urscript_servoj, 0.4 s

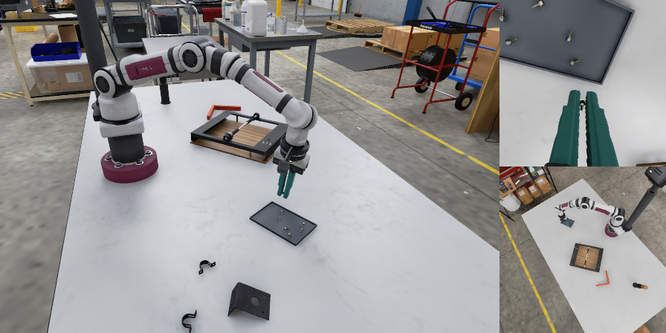R joints 44 65 53 -17 84 -115, 387 -334 49, -2 19 -98, -68 71 16, 6. Camera 53 -998 575, 29 81 -52, 94 -33 1
servoj([0.7708, 1.1323, 0.9181, -0.2963, 1.4713, -2.0015])
rq_move(236)

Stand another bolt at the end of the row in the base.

servoj([0.7429, 1.1296, 0.9222, -0.2647, 1.5982, -1.7618])
rq_move(244)
